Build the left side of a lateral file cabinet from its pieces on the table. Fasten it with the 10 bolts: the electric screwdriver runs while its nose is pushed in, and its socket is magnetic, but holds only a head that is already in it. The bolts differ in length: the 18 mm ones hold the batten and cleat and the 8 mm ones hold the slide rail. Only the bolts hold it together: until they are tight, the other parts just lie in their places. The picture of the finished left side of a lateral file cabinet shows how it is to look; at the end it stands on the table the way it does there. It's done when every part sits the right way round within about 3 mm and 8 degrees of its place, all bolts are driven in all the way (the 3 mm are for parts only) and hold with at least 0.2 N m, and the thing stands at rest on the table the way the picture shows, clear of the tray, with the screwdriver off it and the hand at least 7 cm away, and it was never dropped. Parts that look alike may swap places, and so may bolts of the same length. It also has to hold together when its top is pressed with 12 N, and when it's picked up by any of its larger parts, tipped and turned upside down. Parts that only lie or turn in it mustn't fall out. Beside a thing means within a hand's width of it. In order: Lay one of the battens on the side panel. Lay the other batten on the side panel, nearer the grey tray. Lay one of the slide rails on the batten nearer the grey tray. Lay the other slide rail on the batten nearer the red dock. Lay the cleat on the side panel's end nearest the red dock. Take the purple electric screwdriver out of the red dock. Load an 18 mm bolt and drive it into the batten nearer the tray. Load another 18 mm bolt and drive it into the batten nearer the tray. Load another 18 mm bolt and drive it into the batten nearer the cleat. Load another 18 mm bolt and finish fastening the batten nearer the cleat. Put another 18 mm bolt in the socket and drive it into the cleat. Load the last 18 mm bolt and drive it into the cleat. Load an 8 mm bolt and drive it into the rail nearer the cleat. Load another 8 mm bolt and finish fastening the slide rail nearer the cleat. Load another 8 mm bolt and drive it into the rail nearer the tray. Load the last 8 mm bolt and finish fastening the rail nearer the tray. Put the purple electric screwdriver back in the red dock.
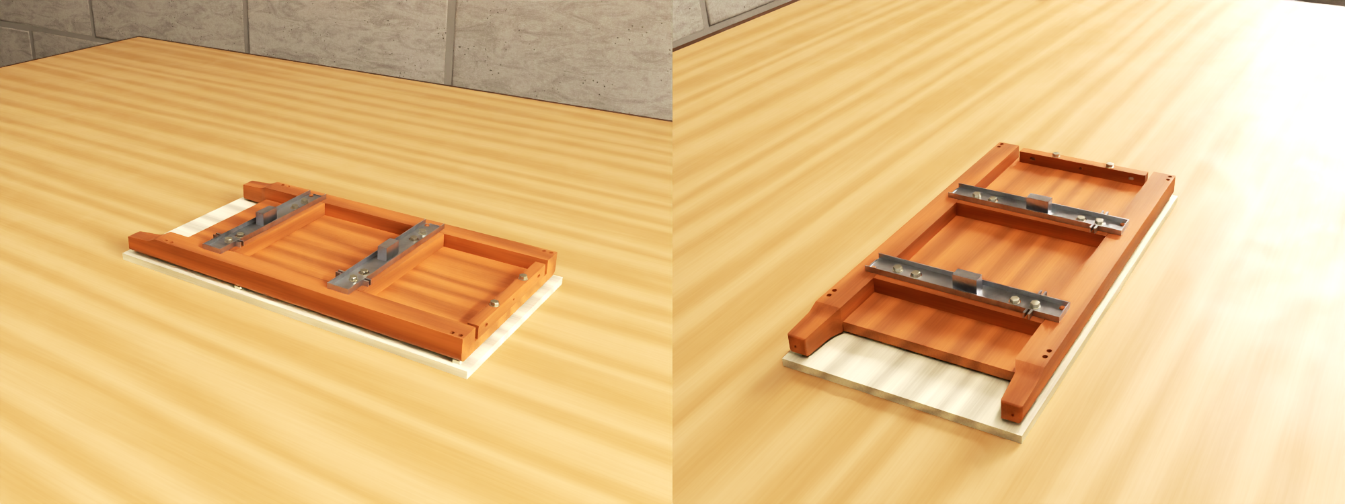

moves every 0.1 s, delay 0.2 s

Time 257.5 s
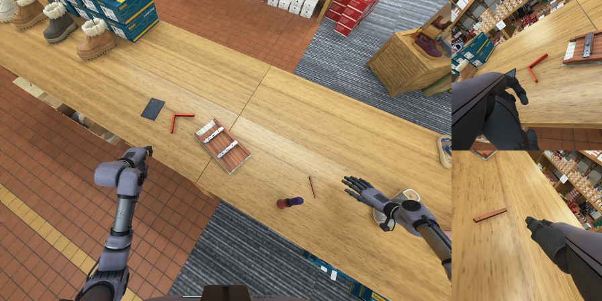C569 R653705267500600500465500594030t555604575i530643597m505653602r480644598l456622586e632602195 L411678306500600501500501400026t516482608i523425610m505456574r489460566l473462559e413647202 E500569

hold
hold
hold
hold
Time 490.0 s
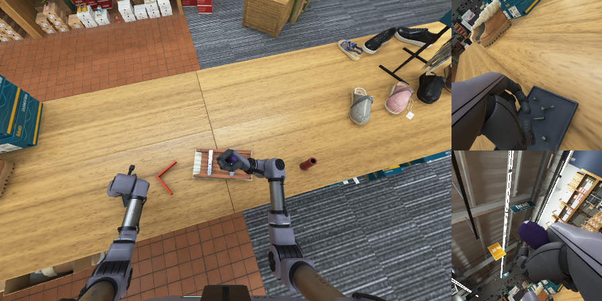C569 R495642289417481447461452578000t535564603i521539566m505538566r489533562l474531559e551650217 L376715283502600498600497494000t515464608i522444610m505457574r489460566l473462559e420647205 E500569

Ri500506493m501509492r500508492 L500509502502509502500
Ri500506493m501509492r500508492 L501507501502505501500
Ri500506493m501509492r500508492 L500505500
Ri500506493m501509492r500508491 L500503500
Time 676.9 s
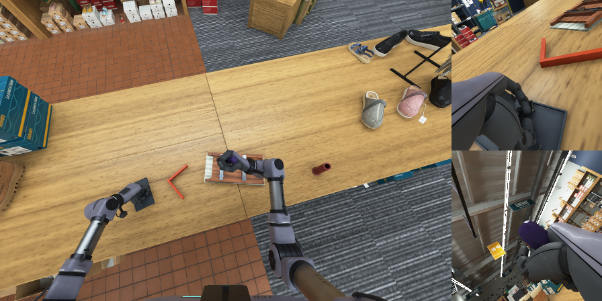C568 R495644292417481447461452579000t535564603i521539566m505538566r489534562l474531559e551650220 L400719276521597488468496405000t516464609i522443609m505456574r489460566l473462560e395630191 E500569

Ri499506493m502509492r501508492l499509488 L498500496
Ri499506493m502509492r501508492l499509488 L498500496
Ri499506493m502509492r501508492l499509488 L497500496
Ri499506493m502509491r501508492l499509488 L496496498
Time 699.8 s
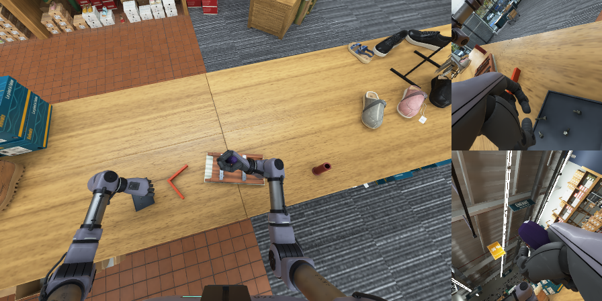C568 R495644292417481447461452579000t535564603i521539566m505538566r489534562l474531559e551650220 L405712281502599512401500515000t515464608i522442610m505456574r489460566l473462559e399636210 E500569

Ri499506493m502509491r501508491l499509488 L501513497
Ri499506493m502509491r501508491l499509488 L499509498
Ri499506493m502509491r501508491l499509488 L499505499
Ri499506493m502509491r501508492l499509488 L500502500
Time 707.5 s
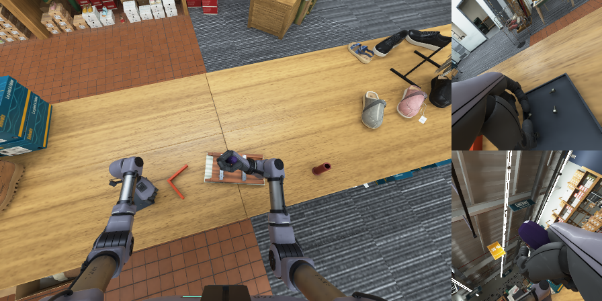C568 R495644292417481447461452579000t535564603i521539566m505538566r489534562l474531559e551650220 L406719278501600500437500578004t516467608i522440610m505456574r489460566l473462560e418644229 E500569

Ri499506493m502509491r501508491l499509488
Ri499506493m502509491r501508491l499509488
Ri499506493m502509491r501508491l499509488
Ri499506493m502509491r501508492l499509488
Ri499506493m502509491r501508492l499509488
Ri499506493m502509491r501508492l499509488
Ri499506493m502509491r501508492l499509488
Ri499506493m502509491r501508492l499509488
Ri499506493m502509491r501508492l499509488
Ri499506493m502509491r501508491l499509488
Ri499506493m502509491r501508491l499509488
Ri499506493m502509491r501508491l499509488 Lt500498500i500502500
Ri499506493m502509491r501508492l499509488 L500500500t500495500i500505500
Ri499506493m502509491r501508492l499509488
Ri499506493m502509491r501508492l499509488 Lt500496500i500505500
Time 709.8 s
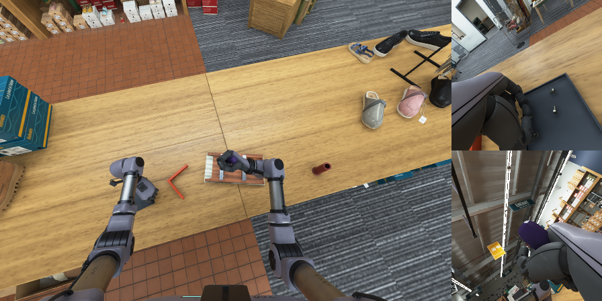C568 R495644292417481447461452579000t535564603i521539566m505538566r489534562l474531559e551650220 L406719277500600500437500578000t515462608i521449609m505456574r489460566l473462560e419644230 E500569

Ri499506493m502509491r501508492l499509488 Lm500500497r500500497l500500498
Ri499506493m502509491r501508492l499509488 Li500503499m500500497l500500498
Ri499506493m502509491r501508492l499509488 Lm500500497r500500497l500500498
Ri499506493m502509491r501508492l499509488 Lm500500497r500499498l500499498
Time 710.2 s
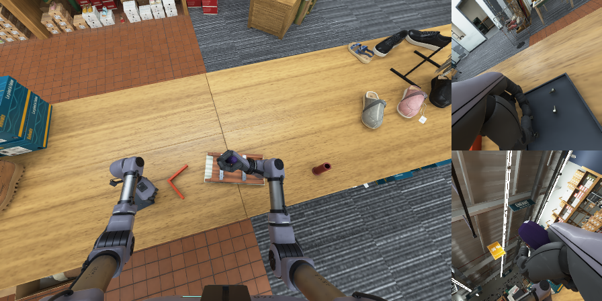C568 R495644292417481447461452579000t535564603i521539566m505538566r489534562l474531559e551650220 L406719277500600500437500578000t516461608i521449609m505456570r489460562l473462556e419644230 E500569

Ri499506493m502509492r501508492l499509488 Lr500499498
Ri499506493m502509492r501508491l499509488 Lm500499498r500499499
Ri499506493m502509491r501508491l499509488 Ll500499499
Ri499506493m502509491r501508491l499509488
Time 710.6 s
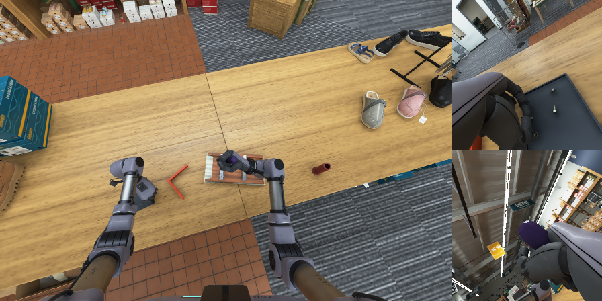C568 R495644292417481447461452579000t535564603i521539566m505538566r489534562l474531559e551650220 L406719277500600500437500578000t516461608i521450609m505456566r488458558l473461554e419644230 E500569

Ri499506493m502509491r501508492l499509488
Ri499506493m502509491r501508492l499509488
Ri499506493m502509491r501508492l499509488
Ri499506493m502509491r501508492l499509488
Ri499506493m502509491r501508492l499509488
Ri499506493m502509491r501508491l499509488
Ri499506493m502509491r501508491l499509488
Ri499506493m502509491r501508491l499509488 Lt500497499
Ri499506493m502509491r501508492l499509488
Ri499506493m502509491r501508492l499509487
Ri499506493m502509491r501508492l499509487
Ri499506493m502509491r501508492l499509488
Ri499506493m502509492r501508492l499509488
Ri499506493m502509492r501508492l499509488
Ri499506493m502509492r501508492l499509488
Ri499506493m502509491r501508492l499509488
Ri499506493m502509491r501508492l499509488
Ri499506493m502509491r501508492l499509488 Lt501497499
Ri499506493m502509491r501508492l499509488
Ri499506493m502509491r501508492l499509488
Ri499506493m502509491r501508492l499509488
Ri499506493m502509492r501508492l499509488
Ri499506493m502509492r501508492l499509488
Ri499506493m502509492r501508492l499509488
Ri499506493m502509491r501508492l499509488
Ri499506493m502509491r501508492l499509488 L500501499
Ri499506493m502509491r501508492l499509488 L499501498
Ri499506493m502509491r501508492l499509488 L498501498
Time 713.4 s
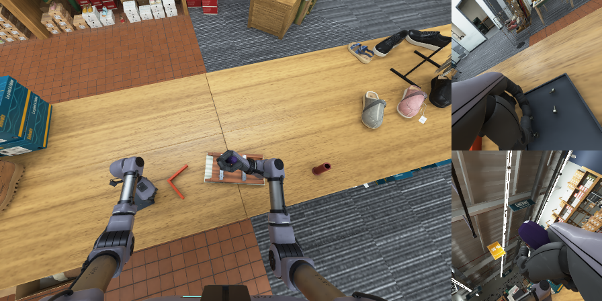C568 R495644292417481447461452579000t535564603i521539566m505538566r489534562l474531559e551650220 L406719277500600500437500578000t515460608i521450609m505455565r488458558l472461553e419644230 E500569

Ri499506493m502509491r501508492l499509488 L497501498
Ri499506493m502509491r501508492l499509488 L496501497
Ri499506493m502509491r501508492l499509488 L496501497
Ri499506493m502509492r501508492l499509488 L495500497t502498499
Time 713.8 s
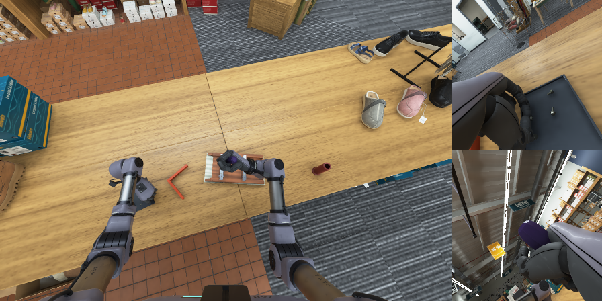C568 R495644292417481447461452579000t535564603i521539566m505538566r489534562l474531559e551650220 L405720277500600500437500578000t515460608i521450609m505455565r488458558l472461553e418644229 E500569

Ri499506493m502509492r501508492l499509488 L495500497
Ri499506493m502509492r501508492l499509488 L495500496
Ri499506493m502509491r501508492l499509488 L495500496
Ri499506493m502509491r501508492l499509488 L496500497
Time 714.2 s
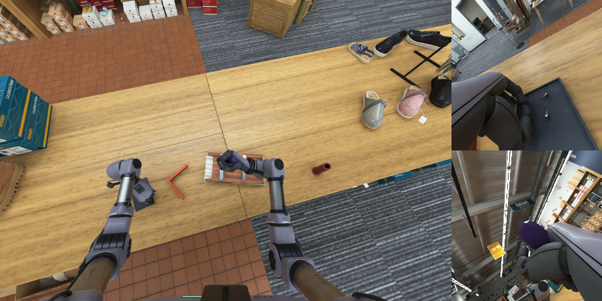C568 R495644292417481447461452579000t535564603i521539566m505538566r489534562l474531559e551650220 L403720275500600500437500578000t515460608i521450609m505455565r488458558l472461553e417643228 E500569

Ri499506493m502509491r501508492l499509488 L497500498t501498499i500502499
Ri499506493m502509491r501508492l499509488 Lt500499500i500501500
Ri499506493m502509491r501508492l499509488 L499501500t500501500i500499500
Ri499506493m502509491r501508492l499509488
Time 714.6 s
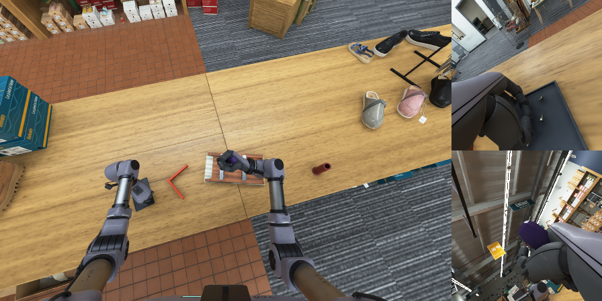C568 R495644292417481447461452579000t535564603i521539566m505538566r489534562l474531559e551650220 L402720274500600500437500578000t515460608i521450609m505455565r488458558l472461553e416643227 E500569

Ri499506493m502509492r501508492l499509488 Lt500502500i500498500
Ri499506493m502509492r501508492l499509488 Lt500502500
Ri499506493m502509492r501508492l499509488 Lt500504500i500496500
Ri499506493m502509491r501508492l499509488 Li500496500m500500501r500500501l500500501
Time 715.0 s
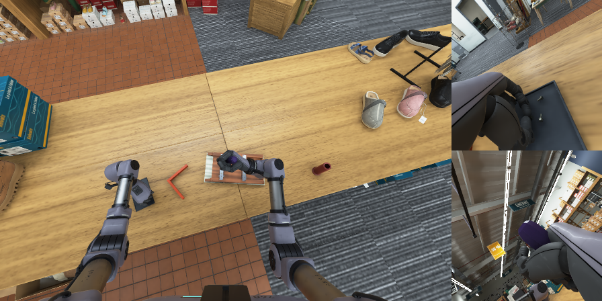C568 R495644292417481447461452579000t535564603i521539566m505538566r489534562l474531559e551650220 L401720274500600500437500578000t515462608i521448610m505455565r488458558l472461553e415643227 E500569

Ri499506493m502509491r501508492l499509488 Lt500501500i500496500
Ri499506493m502509491r501508492l499509488 Li500497500m500501505r500501504l500501503
Ri499506493m502509491r501508492l499509488 Lm500501505r500501505l500501504
Ri499506493m502509491r501508492l499509488 Lm500500505r500501505l500501504
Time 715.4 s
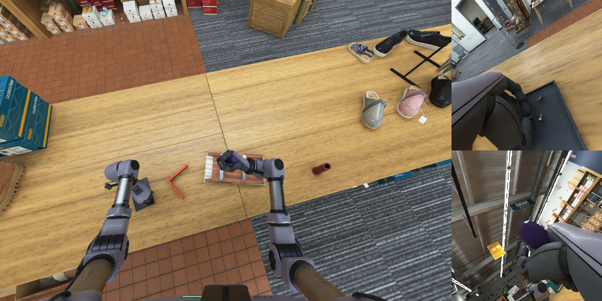C568 R495644292417481447461452579000t535564603i521539566m505538566r489534562l474531559e551650220 L401720274500600500437500578000t515465608i522444610m505455566r488458559l473461554e415643227 E500569

Ri499506493m502509491r501508492l499509488 L501498501m500500504r500501504l500501503
Ri499506493m502509491r501508492l499509489 L501491501
Ri499506493m502509492r501508492l499510489 L502485502l500500501
Ri499506493m502509492r501508492l499509489 L502485504t501501501m500500501l500500501
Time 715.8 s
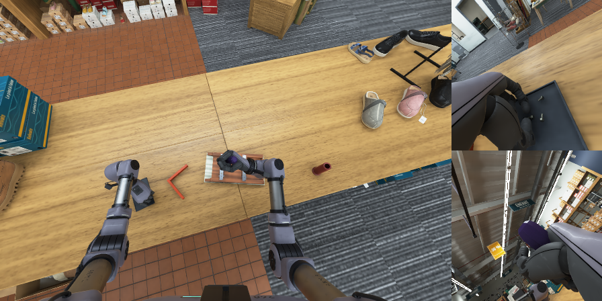C568 R495644292417481447461452579000t535564603i521539566m505538566r489534562l474531559e551650220 L402719274500600500437500578000t515464608i522443610m505456573r489460565l473462558e415643227 E500569

Ri499506493m502509491r501508492l499509488 L502489505
Ri499506493m502509491r501508491l499509488 L502493504
Ri499506493m502509491r501508491l499509488 L501497502
Ri499506493m502509491r501508491l499509488
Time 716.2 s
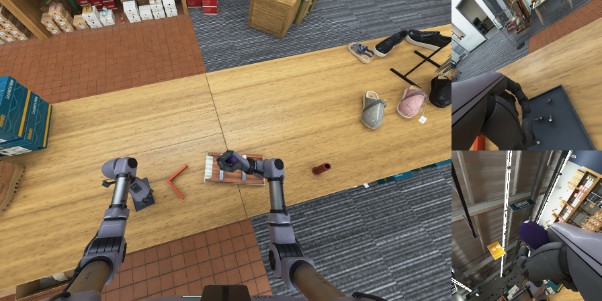C568 R495644292417481447461452579000t535564603i521539566m505538566r489534562l474531559e551650220 L403713276500600500437500578001t516465609i522443610m505456574r489460566l473462559e414643225 E500569

Ri499506493m502509491r501508492l499509488
Ri499506493m502509491r501508492l499509488
Ri499506493m502509491r501508492l499509488
Ri499506493m502509491r501508492l499509488
Ri499506493m502509491r501508491l499509488
Ri499506493m502509491r501508491l499509488
Ri499506493m502509491r501508491l499509488
Ri499506493m502509491r501508492l499509488
Ri499506493m502509491r501508492l499509488
Ri499506493m502509491r501508492l499509488
Ri499506493m502509491r501508491l500509488
Ri499506493m502509491r501508491l500509488
Ri499506493m502509491r501508491l500509488
Ri499506493m502509491r501508492l500509488
Ri499506493m502509491r501508492l500509488
Ri499506493m502509491r501508492l500509488
Ri499506493m502509491r501508492l500509488
Ri499506493m502509491r501508491l500509488
Ri499506493m502509491r501508491l500509488
Ri499506493m502509491r501508491l500509487
Ri499506493m502509491r501508492l500509487
Ri499506493m502509491r501508492l500509488
Ri499506493m502509491r501508492l499509488
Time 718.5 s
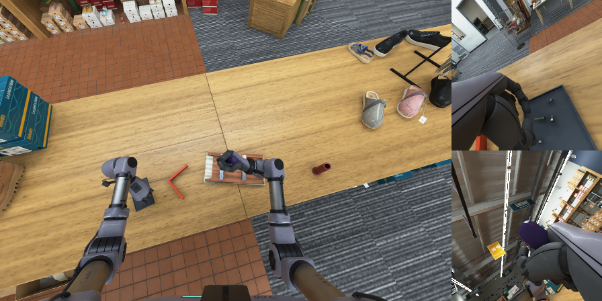C568 R495644292417481447461452579000t535564603i521539566m505538566r489534562l474531559e551650220 L403713276500600500437500578001t516465609i522443610m505456574r489460566l473462559e414643226 E500569

Ri499506493m502509491r501508492l499509488
Ri499506493m502509491r501508492l499509488
Ri499506493m502509491r501508492l499509488
Ri499506493m502509491r501508492l499509488
Ri499506493m502509491r501508492l499509488
Ri499506493m502509491r501508492l499509488
Ri499506493m502509492r501508492l499509488
Ri499506493m502509492r501508492l499509488
Ri499506493m502509492r501508492l499509488
Ri499506493m502509491r501508492l499509488
Ri499506493m502509491r501508492l499509488
Ri499506493m502509491r501508492l499509488
Ri499506493m502509491r501508492l499509488
Ri499506493m502509491r501508492l499509488
Ri499506493m502509491r501508492l499509488
Ri499506493m502509491r501508492l499509488
Ri499506493m502509492r501508492l499509488
Ri499506493m502509492r501508492l499509488
Ri499506493m502509492r501508492l499509488
Ri499506493m502509491r501508492l499509488
R500499501i499506493m502509491r501508492l499509488 L496497501500498500500
R501498502i499506493m502509491r501508492l499509488 L489492504500495500500
Ri499506493m502509491r501508492l499509488 L485489509501488500500
R500498501i499506493m502509491r501508492l499509488 L485489515501480500500
R500499500i499506493m502509491r501508492l499509488 L487492517500474500500
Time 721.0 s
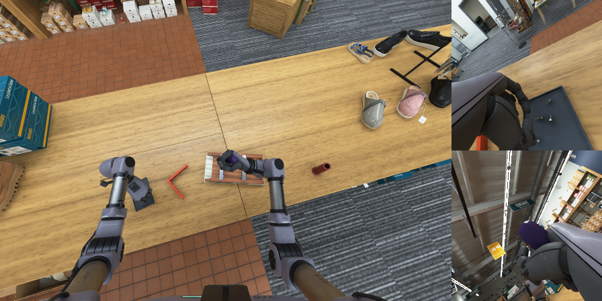C569 R491645289417481447461452579000t535564603i521539566m505538566r489534562l474531559e547651217 L396712273500600500435500576001t516465609i522443610m505456574r489460566l473462560e407642222 E500569

Ri499506493m502509491r501508492l499509488 L489496517500471500500
Ri499506493m502509491r501508492l499509488 L491499517500471499500
Ri499506493m502509492r501508492l499509488 L491501517501471499500
Ri499506493m502509492r501508492l499509488 L492503518501471500500
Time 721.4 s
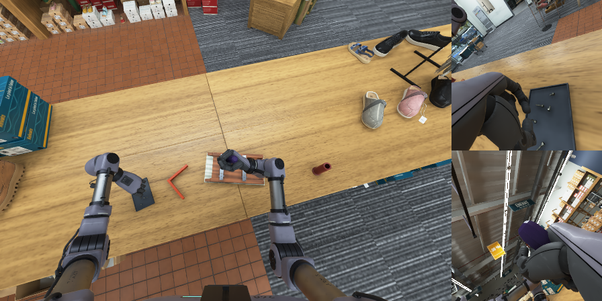C568 R495644293417481447461452579000t535564603i521539566m505538566r489534562l474531559e552650221 L395708283499600500412500548001t516465609i522443610m505456574r489460566l473462560e403637228 E500569

Ri499506493m502509492r501508492l499509488 L494506516500473500500
Ri499506493m502509491r501508492l499509488 L496509513500479500500
Ri499506493m502509491r501508492l499509488 L498511508501487500500
Ri499506493m502509491r501508492l499509488 L500509504501494500500
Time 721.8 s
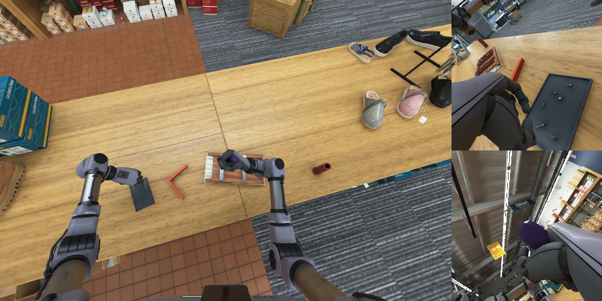C568 R495644292417481447461452579000t535564603i521539566m505538566r489534562l474531559e552650221 L392709291500600499400500508001t516465609i522443610m505456574r489460566l473462560e399633228 E500569

Ri499506493m502509491r501508492l499509488 L500505502
Ri499506493m502509491r501508492l499509488 L500502501
Ri499506493m502509491r501508492l499509488
Ri499506493m502509491r501508492l499509488
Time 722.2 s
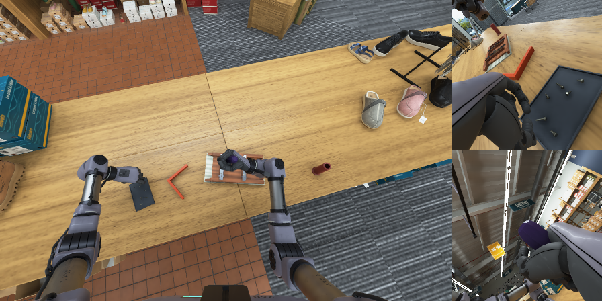C569 R491644289417481447461452579000t535564603i521539566m505538566r489534562l474531559e547651217 L387714290500600500400500495001t516465609i522443610m505456574r489460566l473462560e395634226 E500569

Ri499506493m502509491r501508492l499509488
Ri499506493m502509492r501508492l499509488
Ri499506493m502509492r501508492l499509488
Ri499506493m502509492r501508492l499509488
Ri499506493m502509491r501508492l499509489
Ri499506493m502509491r501508492l499509489
Ri499506493m502509491r501508492l499509488
Ri499506493m502509491r501508492l499509488
Ri499506493m502509491r501508491l499509488
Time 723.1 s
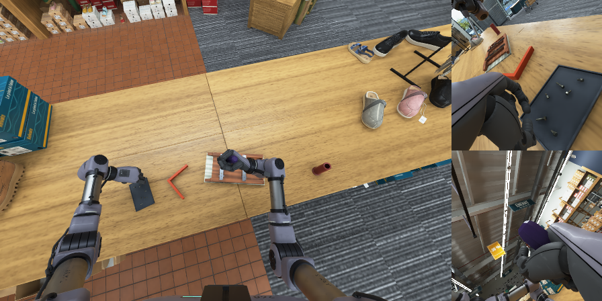C568 R495644292417481447461452579000t535564603i521539566m505538566r489534562l474531559e552650221 L391713293500600500400500495001t516465609i522443610m505456574r489460566l473462560e400634230 E500569

Ri499506493m502509491r501508491l499509488
Ri499506493m502509491r501508491l499509488
Ri499506493m502509491r501508492l499509488
Ri499506493m502509491r501508492l499509488
Ri499506493m502509491r501508492l499509488
Ri499506493m502509491r501508492l499509488
Ri499506493m502509491r501508492l499509488
Ri499506493m502509491r501508492l499509488
Ri499506493m502509491r501508492l499509488
Ri499506493m502509491r501508491l499509488
Ri499506493m502509491r501508491l499509488
Ri499506493m502509491r501508491l500509488
Ri499506493m502509491r501508492l500509488
Ri499506493m502509491r501508492l500509488
Ri499506493m502509491r501508492l500509488
Ri499506493m502509491r501508492l500509488
Ri499506493m502509491r501508492l500509488
Ri499506493m502509491r501508492l500509488
Ri499506493m502509491r501508491l500509488
Ri499506493m502509491r501508491l500509488
Ri499506493m502509491r501508491l500509488
Ri499506493m502509491r501508492l500509488 L500502500
Ri499506493m502509491r501508492l500509488 L501509497
Ri499506493m502509491r501508492l500509488 L501515494
Ri499506493m502509491r501508492l500509488 L501516494
Ri499506493m502509491r501508492l500509488 L500512497
Ri499506493m502509491r501508492l500509488 L500507499
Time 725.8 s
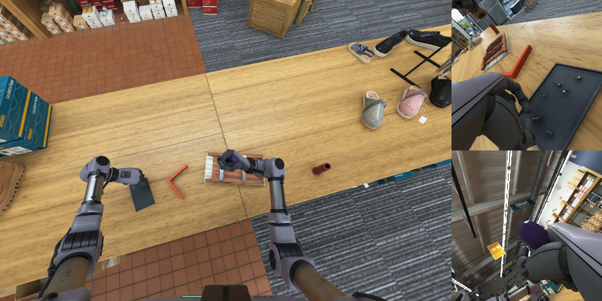C568 R495644292417481447461452579000t535564603i521539566m505538566r489534562l474531559e552650221 L392717292500600500400500495001t516465609i522443610m505456574r489460566l473462560e401634230 E500569

Ri499506493m502509491r501508491l500509488 L501503500
Ri499506493m502509491r501508491l500509488 L501502500t499500500
Ri499506493m502509491r501508491l500509488
Ri499506493m502509491r501508492l500509488
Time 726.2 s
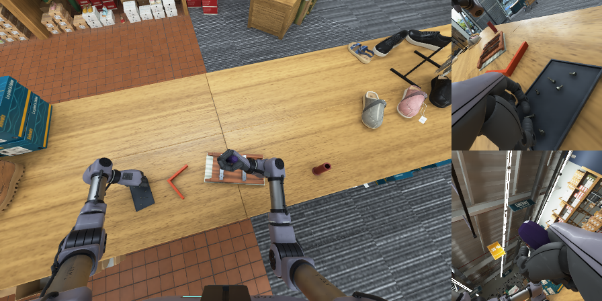C568 R495644292417481447461452579000t535564603i521539566m505538566r489534562l474531559e552650221 L391720291500600500400500495000t516465608i522443609m505456574r489460566l473462560e402635232 E500569

Ri499506493m502509491r501508492l500509488 Lt500499500i500501500
Ri499506493m502509491r501508492l500509488 Lt500496501i500504501
Ri499506493m502509491r501508492l500509488
Ri499506493m502509491r501508492l500509488 Li500504501
Ri499506493m502509491r501508492l500509488 Lt500497500i500504500
Ri499506493m502509491r501508492l500509488 L500501499t500497500
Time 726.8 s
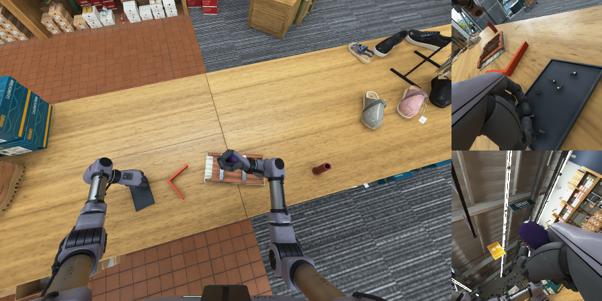C568 R495644292417481447461452579000t535564603i521539566m505538566r489534562l474531559e552650221 L392720291500600500400500495000t516461608i521446609m505456574r489460566l473462560e403635232 E500569

Ri499506493m502509492r501508491l500509488 L499500499t500501500i500501500
Ri499506493m502509492r501508491l500509488 L499498499t501499499i500503498m500500499r500500499l500500499
Ri499506493m502509491r501508491l500509488 L500496499t501496497i500505496m500500497r500500497l500500497
Ri499506493m502509491r501508492l500509488 L500492500t501494497i500505496
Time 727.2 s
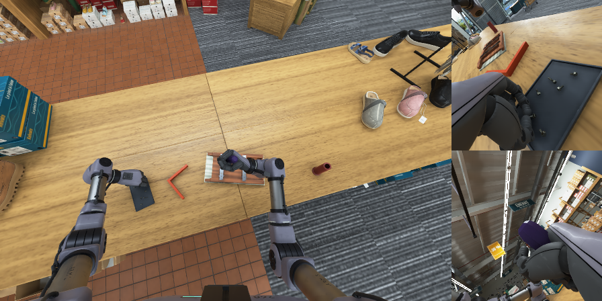C568 R495644292417481447461452579000t535564603i521539566m505538566r489534562l474531559e552650221 L392720291500600500400500495000t515460608i521448610m505456574r489460566l473462560e402635232 E500569

Ri499506493m502509491r501508492l500509488 L500491501i500506496m500500497r500500497
Ri499506493m502509491r501508492l500509488 L500494501m500500497r500500497l500500498
Ri499506493m502509491r501508492l500509487 Lt501496498i500505497m500500497l500500498
Ri499506493m502509491r501508492l500509487 Lt501497499i500504498m500500497r500500497l500500498
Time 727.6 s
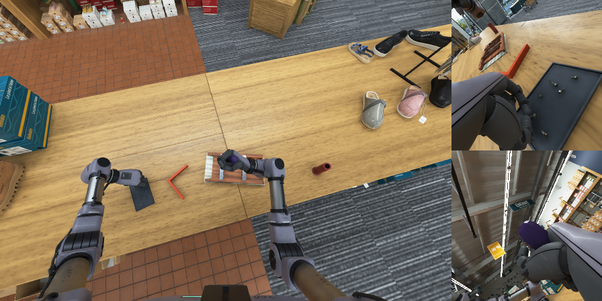C569 R491644289417481447461452579000t535564603i521539566m505538566r489534562l474531559e547651217 L387718287500600500400500495000t515460608i521449609m505456571r489460563l473462557e397635226 E500569

Ri499506493m502509491r501508492l500509488 Lm500500497r500499498l500499498
Ri499506493m502509491r501508492l500509488
Ri499506493m502509491r501508492l500509488 Lr500499500
Ri499506493m502509491r501508492l500509488 Lm500500501
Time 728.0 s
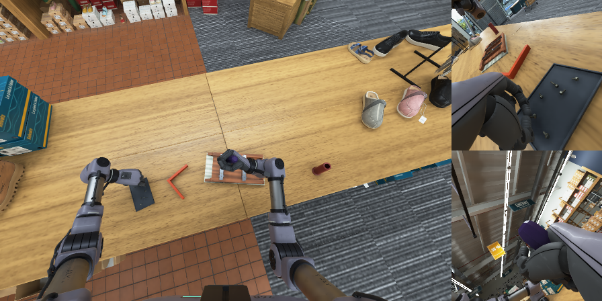C568 R495644292417481447461452579000t535564603i521539566m505538566r489534562l474531559e552650221 L392716291500600500400500495000t515460608i521449609m505456567r489460559l473462554e401634229 E500569

Ri499506493m502509492r501508492l500509488
Ri499506493m502509492r501508492l500509488 L503497501
Ri499506493m502509492r501508491l500509488 L511490503498498500500
Ri499506493m502509491r501508491l500509488 L520485505494492500500
Ri499506493m502509491r501508492l500509488 L531484509488484500500
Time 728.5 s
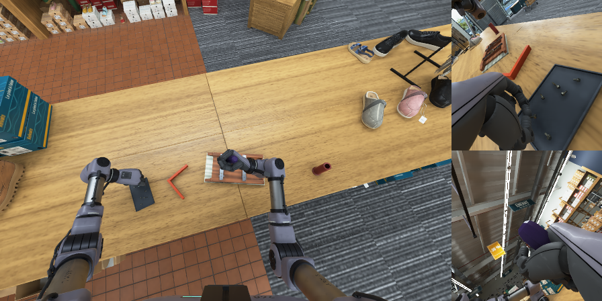C568 R495644292417481447461452579000t535564603i521539566m505538566r489534562l474531559e552650221 L393715291500600500400500495000t515460608i521449610m505456567r488459559l473461553e401634229 E500569

Ri499506493m502509491r501508492l500509488 L537486511484477499500
Ri499506493m502509491r501508492l500509488 L540486514482474497500
Ri499506493m502509491r501508492l500509488 L539487514482474495500
Ri499506493m502509491r501508492l500509488 L539488514482473493500
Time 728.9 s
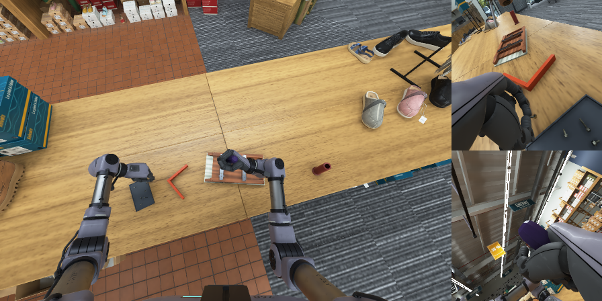C568 R495644292417481447461452579000t535564603i521539566m505538566r489534562l474531559e552650221 L406709295503598481405497469000t515460608i521449610m505456567r488459559l473461553e404637226 E500569

Ri499506493m502509492r501508492l500509488 L538490512483473491500l500500501
Ri499506493m502509492r501508492l500509488 L538491511484474490500
Ri499506493m502509492r501508492l500509488 L539492511485473488500
Ri499506493m502509491r501508492l500509488 L539494511486473486500
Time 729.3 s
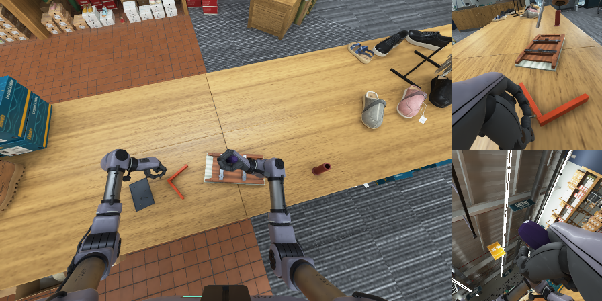C568 R495644292417481447461452579000t535564603i521539566m505538566r489534562l474531559e552650221 L424703299525589461424494435000t515460608i521449610m505456567r488459559l473461554e410640229 E500569

Ri499506493m502509491r501508492l500509488 L539494510487473485500
Ri499506493m502509491r501508492l500509488 L538494509489474485500
Ri499506493m502509491r501508492l500509488 L539494508491473483500
Ri499506493m502509491r501508492l500509488 L540494507493473482500
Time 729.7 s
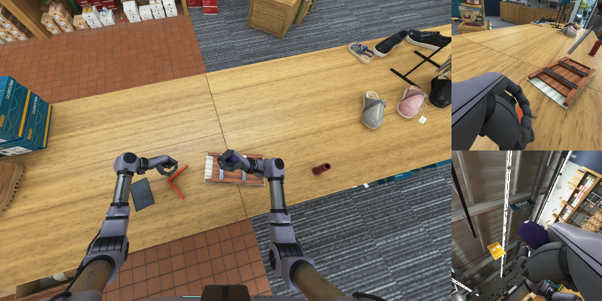C568 R495644293417481447461452579000t535564603i521539566m505538566r489534562l474531559e552650221 L442700304558572461453490412000t515460608i521449610m505456567r488459559l473461554e416643226 E500569

Ri499506493m502509491r501508492l500509488 L542494507494473482500
Ri499506493m502509491r501508492l500509488 L544494507496473481500
Ri499506493m502509492r501508492l500509488 L545495507498473480500
Ri499506493m502509492r501508492l500509488 L546496507500473480500
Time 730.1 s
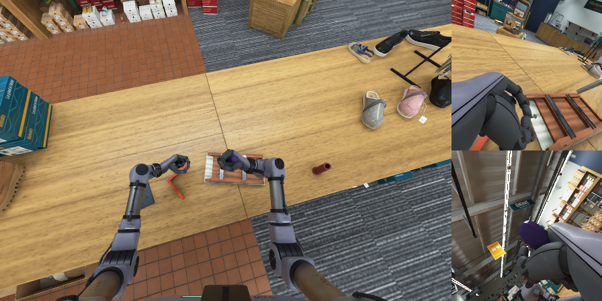C569 R491644289417481447461452579000t535564603i521539566m505538566r489534562l474531559e547651217 L457697305585550483487488402000t515460608i521449609m505456567r488459559l473461554e419648213 E500569

Ri499506493m502509492r501508492l500509488 L545497506502474482500t501496498
Ri499506493m502509491r501508492l500509488 L545499506503474483500
Ri499506493m502509491r501508492l500509488 L542500505503478486500
Ri499506493m502509491r501508492l500509488 L533501503502489492500
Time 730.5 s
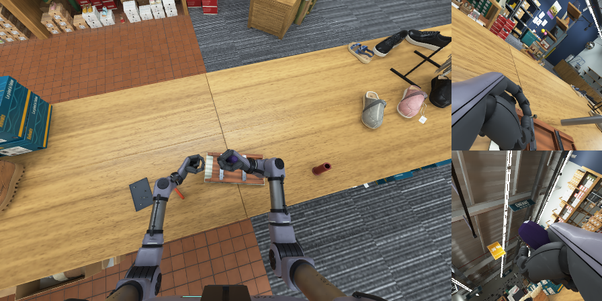C568 R495644292417481447461452579000t535564603i521539566m505538566r489534562l474531559e552650221 L481693313595523519523487403000t515460608i521449609m505456567r488459559l473461554e441651205 E500569

Ri499506493m502509491r501508492l500509488 L521501503501497498500
Ri499506493m502509491r501508492l499509488 L509500502
Ri499506493m502509491r501508492l499509488 L504500500
Ri499506493m502509491r501508492l499509488
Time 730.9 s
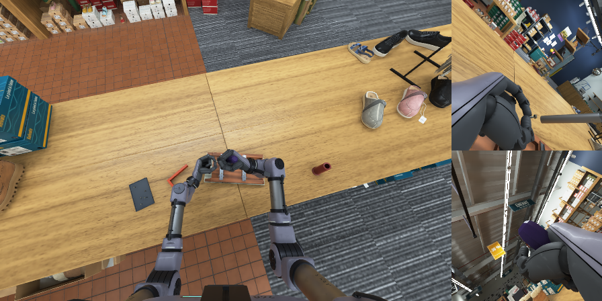C568 R495644293417481447461452579000t535564603i521539566m505538566r489534562l474531559e552650221 L493693315593513534536486408000t515460608i521449609m505456567r488459559l473461554e457651202 E500569

Ri499506493m502509492r501508492l499509488
Ri499506493m502509492r501508492l499509488
Ri499506493m502509492r501508492l499509488
Ri499506493m502509491r501508492l499509488
Ri499506493m502509491r501508492l499509488
Ri499506493m502509491r501508492l499509488
Ri499506493m502509491r501508492l499509488
Ri499506493m502509491r501508492l499509488
Ri499506493m502509491r501508492l499509488
Ri499506493m502509491r501508492l499509489
Ri499506493m502509492r501508492l499510489
Ri499506493m502509492r501508492l499509489
Ri499506493m502509491r501508492l500509488
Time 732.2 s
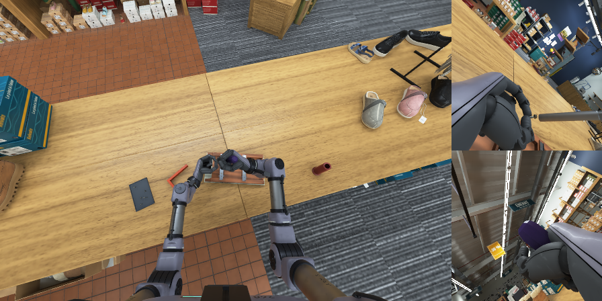C568 R495644292417481447461452579000t535564603i521539566m505538566r489534562l474531559e552650221 L494693315593513534535486407000t515460608i521449609m505456567r488459559l473461554e458650202 E500569

Ri499506493m502509491r501508491l500509488 Li500504497
Ri499506493m502509491r501508491l500509488 B499496500
Ri499506493m502509491r501508491l500509488 B497485500
Ri499506493m502509491r501508492l500509488 B495470500
Ri499506493m502509491r501508492l500509488 B493459500
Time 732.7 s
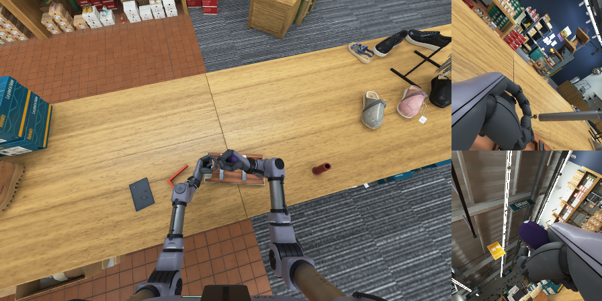C568 R495644292417481447461452579000t535564603i521539566m505538566r489534562l474531559e552650221 L494693315593513534535486407000t515460608i521449609m505456567r488459559l473461554e458650201 E500569

Ri499506493m502509491r501508492l500509488 B492459500
Ri499506493m502509491r501508492l500509488 L500500500 B494466500
Ri499506493m502509491r501508491l500509488 B497482500
Ri499506493m502509491r501508491l500509488
